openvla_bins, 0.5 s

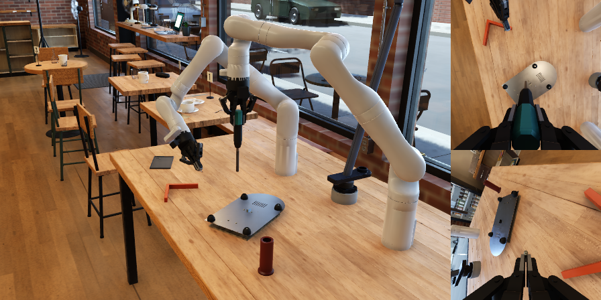R -112 61 1851, 45 81 -37, -68 58 45, 2. L 43 -110 1582, 0 94 35, 95 -11 31, 27. Camera 1576, 0 -94 -35

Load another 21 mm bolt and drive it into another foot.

172 146 74 59 58 153 0 128 128 128 128 128 128 52
